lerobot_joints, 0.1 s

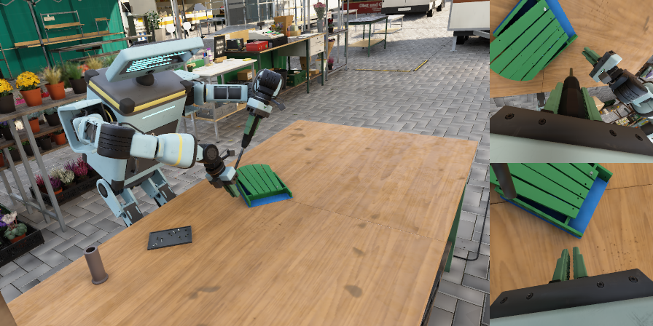R joints 126 22 -117 102 -99 41 -8, 519 -6 827, 22 37 -90, 97 1 24, 8. L joints 109 39 -61 93 -70 98 58, 503 145 1020, -21 -46 -86, 5 -89 46, 33. Torso joints 386. Base. Camera 1285 -902 1484, -56 72 -41, 81 58 -9
{"right_j1.pos": 125.9, "right_j2.pos": 21.8, "right_j3.pos": -117.0, "right_j4.pos": 101.7, "right_j5.pos": -99.4, "right_j6.pos": 41.0, "right_j7.pos": -8.0, "right_grip.pos": 7, "left_j1.pos": 108.6, "left_j2.pos": 38.6, "left_j3.pos": -60.8, "left_j4.pos": 92.6, "left_j5.pos": -70.1, "left_j6.pos": 98.1, "left_j7.pos": 58.1, "left_grip.pos": 30, "t1.pos": 385.7, "forward.pos": 0.0, "left.pos": 0.0, "turn_left.pos": 0.0}

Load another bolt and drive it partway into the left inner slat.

{"right_j1.pos": 131.4, "right_j2.pos": 26.8, "right_j3.pos": -120.6, "right_j4.pos": 105.5, "right_j5.pos": -92.6, "right_j6.pos": 43.6, "right_j7.pos": -28.0, "right_grip.pos": 8, "left_j1.pos": 110.0, "left_j2.pos": 37.7, "left_j3.pos": -60.0, "left_j4.pos": 92.6, "left_j5.pos": -68.8, "left_j6.pos": 98.3, "left_j7.pos": 60.0, "left_grip.pos": 0, "t1.pos": 376.2, "forward.pos": -0.1, "left.pos": -0.2, "turn_left.pos": 0.0}
